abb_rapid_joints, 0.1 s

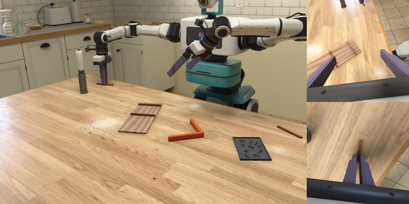R joints 123 89 -125 101 -90 89 82, 373 -511 772, 0 0 -100, -94 -34 0, 8. L joints 116 53 -104 106 -43 58 -47, 442 72 949, 1 -70 -71, -100 -1 -1, 126. Torso joints 210. Base. Camera 1455 799 1275, -71 -62 -35, -65 76 -3
T_ROB_R: MoveAbsJ [123.3,88.9,-124.5,100.6,-89.5,88.6,81.8], vmax, fine, tool0;
T_ROB_R: g_MoveTo 8.4;
T_ROB_L: MoveAbsJ [115.5,52.6,-104.5,105.6,-42.8,58.0,-47.3], vmax, fine, tool0;
T_ROB_L: g_MoveTo 126.2;
Set_torso [210.0];
Set_base [0.0,0.0,0.0];

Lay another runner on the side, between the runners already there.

T_ROB_R: MoveAbsJ [123.5,88.9,-124.2,100.6,-89.5,89.1,81.8], vmax, fine, tool0;
T_ROB_R: g_MoveTo 6.3;
Set_base [-0.3,0.0,0.0];
